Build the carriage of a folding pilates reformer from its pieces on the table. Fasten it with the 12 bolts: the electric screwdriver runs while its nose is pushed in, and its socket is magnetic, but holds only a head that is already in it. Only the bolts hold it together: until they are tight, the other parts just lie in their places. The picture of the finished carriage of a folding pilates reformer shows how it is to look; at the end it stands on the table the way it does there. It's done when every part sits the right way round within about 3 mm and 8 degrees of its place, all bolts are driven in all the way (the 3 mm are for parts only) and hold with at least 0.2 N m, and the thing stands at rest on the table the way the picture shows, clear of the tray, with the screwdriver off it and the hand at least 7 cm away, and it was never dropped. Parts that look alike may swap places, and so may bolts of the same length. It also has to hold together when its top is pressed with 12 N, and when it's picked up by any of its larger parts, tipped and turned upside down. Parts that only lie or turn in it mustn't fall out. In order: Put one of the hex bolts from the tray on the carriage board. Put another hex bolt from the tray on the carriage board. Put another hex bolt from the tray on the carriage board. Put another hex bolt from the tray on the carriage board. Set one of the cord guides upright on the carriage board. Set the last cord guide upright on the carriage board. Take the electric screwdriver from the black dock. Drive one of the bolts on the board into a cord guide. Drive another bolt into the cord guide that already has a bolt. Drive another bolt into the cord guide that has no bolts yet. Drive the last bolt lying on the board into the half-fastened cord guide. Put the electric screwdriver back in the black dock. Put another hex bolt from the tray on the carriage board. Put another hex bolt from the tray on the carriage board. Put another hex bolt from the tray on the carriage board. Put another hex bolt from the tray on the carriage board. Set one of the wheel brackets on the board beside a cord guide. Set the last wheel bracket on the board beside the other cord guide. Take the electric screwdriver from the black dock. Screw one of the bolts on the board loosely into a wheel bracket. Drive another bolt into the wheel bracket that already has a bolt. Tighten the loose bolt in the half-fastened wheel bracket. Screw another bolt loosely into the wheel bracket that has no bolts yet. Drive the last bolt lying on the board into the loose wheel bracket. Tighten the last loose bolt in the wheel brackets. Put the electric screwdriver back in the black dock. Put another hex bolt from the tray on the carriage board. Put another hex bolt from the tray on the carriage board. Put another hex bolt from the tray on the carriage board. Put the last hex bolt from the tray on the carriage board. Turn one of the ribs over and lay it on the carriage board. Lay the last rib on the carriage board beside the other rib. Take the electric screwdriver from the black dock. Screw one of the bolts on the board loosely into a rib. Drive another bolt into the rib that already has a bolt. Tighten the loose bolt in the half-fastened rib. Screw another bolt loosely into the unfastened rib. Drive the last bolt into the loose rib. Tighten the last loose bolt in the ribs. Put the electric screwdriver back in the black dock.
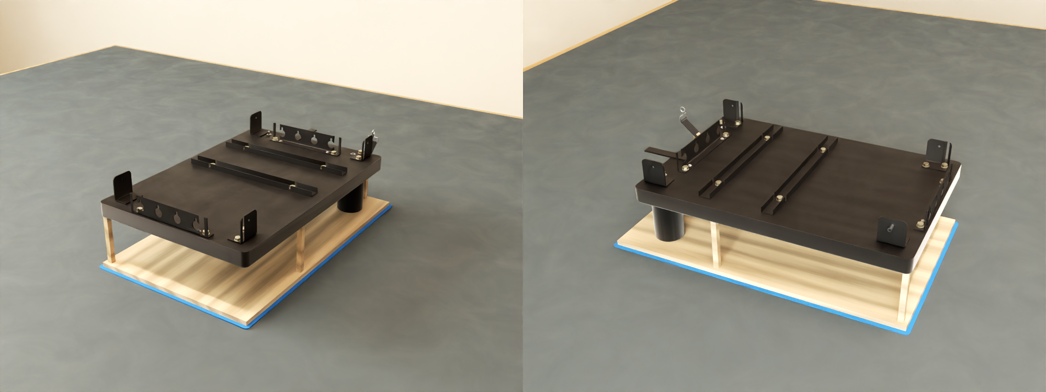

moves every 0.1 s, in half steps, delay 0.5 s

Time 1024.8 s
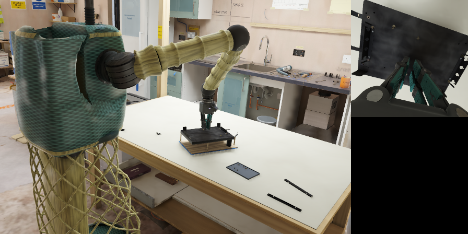C520 R550668687501600497407500463013e567529602

R516480476496460496500
R520478472494454496500
R526478464494450496500
R529482456496448496500
R537488444496450494503
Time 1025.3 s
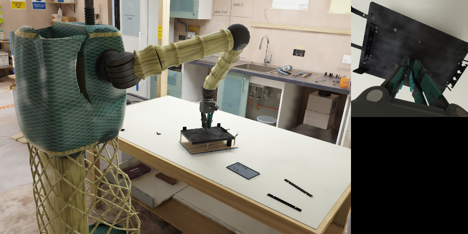C520 R552666685503600496413501451013e567528600

R545492435496454494500
R551496429496454494500
R551500423498454496496
R553500421498456494500
R553500419498456494500
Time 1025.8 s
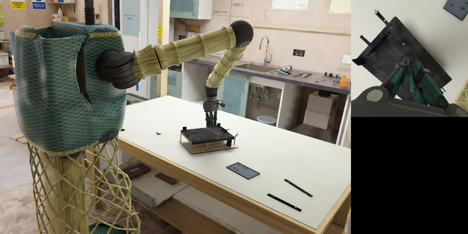C520 R559661673510599495445501416013e569523588

R555498423498454492500
R555498425500454490500
R555498423500454490500
R553500425500456490500
R551508429502456490500e491514406
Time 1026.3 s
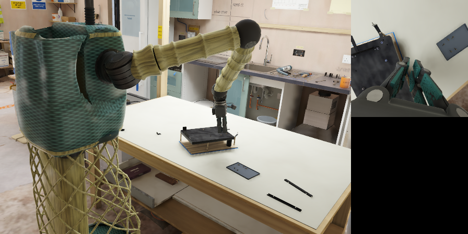C520 R574661652517599499486501401012e571522565

R545518439504454490500
R539532449506454488500
R531546460508454486500
R524558466510452484500e497550446
R518562472510454486500
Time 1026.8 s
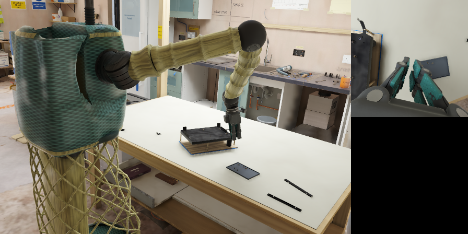C520 R589661631524597509530501405012e568523539

R514560478510460488500e499552460
R510552484508468490500
R506540488506478492500
R502524494504488496500
R498514498
